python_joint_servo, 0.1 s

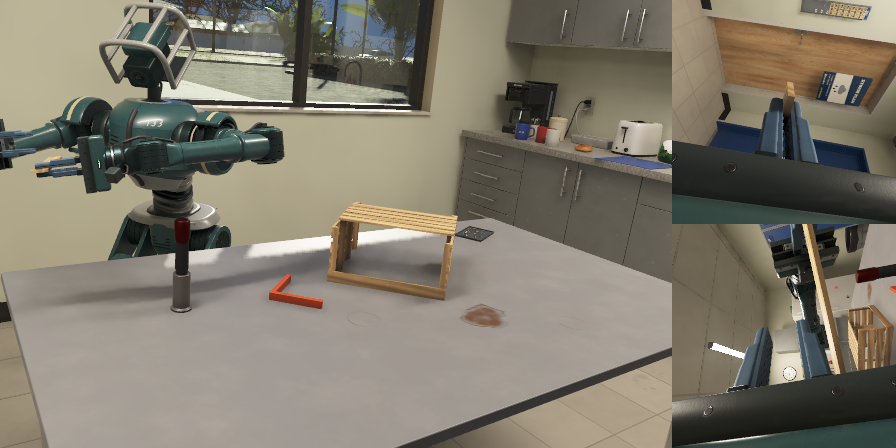R joints 71 31 -59 80 -22 47 14, 540 13 340, 0 98 17, 0 17 -98, 25. L joints 105 50 -106 84 -5 22 7, 643 144 314, 59 -80 -14, 0 -18 98, 5. Torso joints 289. Base. Camera 1604 1012 589, -93 -25 -28, -28 96 8
right.servo_j([1.238, 0.535, -1.032, 1.401, -0.392, 0.824, 0.240])
right.gripper.move(0.025)
left.servo_j([1.836, 0.873, -1.843, 1.469, -0.087, 0.377, 0.127])
left.gripper.move(0.005)
torso.move(0.289)
base.move(0.000, 0.000, 0.000)

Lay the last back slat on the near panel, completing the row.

right.servo_j([1.237, 0.538, -1.031, 1.403, -0.392, 0.822, 0.240])
left.servo_j([1.838, 0.871, -1.845, 1.468, -0.087, 0.375, 0.130])
left.gripper.move(0.000)
base.move(-0.020, 0.002, 0.107)
